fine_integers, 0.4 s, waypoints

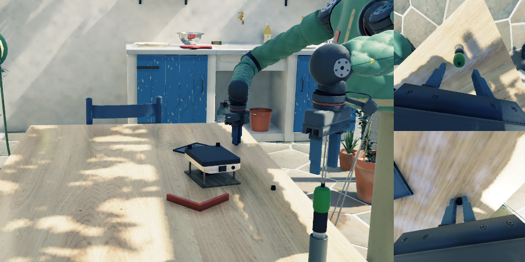R 491 -191 18, 0 0 -100, -73 -68 0, 15. L 535 906 253, 0 0 -100, 77 63 0, 60. Camera 951 1983 593, -13 -96 -24, -99 13 2
49054,-19094,1825,-28798,12495,-29,1501,53489,90560,25298,-13442,-28394,-18,5959

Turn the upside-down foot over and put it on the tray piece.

49122,-19105,2130,-28728,12595,-32,1237,53704,89466,25373,-13744,-28390,232,5959
